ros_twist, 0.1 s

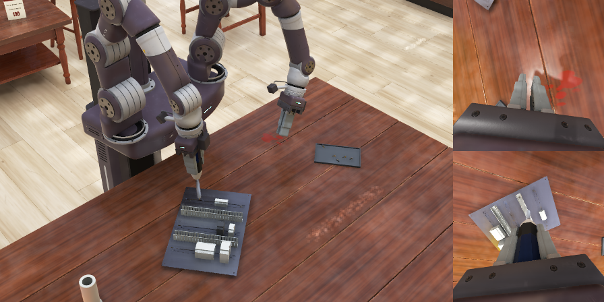R 308 -178 205, 2 11 -99, -25 96 10, 32. L 333 232 78, 6 -49 -87, -78 52 -34, 13. Base. Camera 1071 -1062 1218, -46 62 -64, 80 60 1

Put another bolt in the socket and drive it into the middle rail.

right_twist: {linear: {x: -0.019, y: -0.150, z: -0.058}, angular: {x: -0.22, y: 0.03, z: 0.00}}
right_gripper: {position: 0.000}
left_twist: {linear: {x: 0.034, y: 0.016, z: -0.006}, angular: {x: 0.03, y: -0.26, z: -0.68}}
left_gripper: {position: 0.013}
cmd_vel: {linear: {x: 0.000, y: 0.000}, angular: {z: 0.00}}
